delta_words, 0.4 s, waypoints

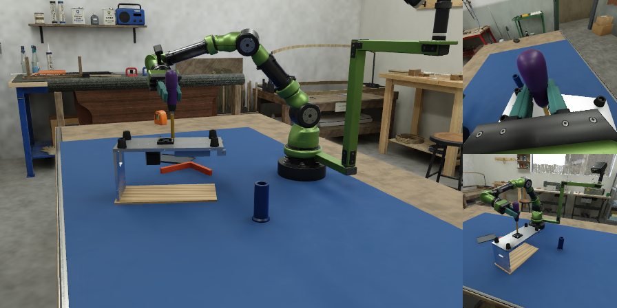R -173 172 1232, 35 37 -86, -93 -1 -38, 29. Camera 473, 0 27 96, 100 -1 0

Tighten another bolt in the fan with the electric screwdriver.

R right 1 down 4 tipaway 0 close 29
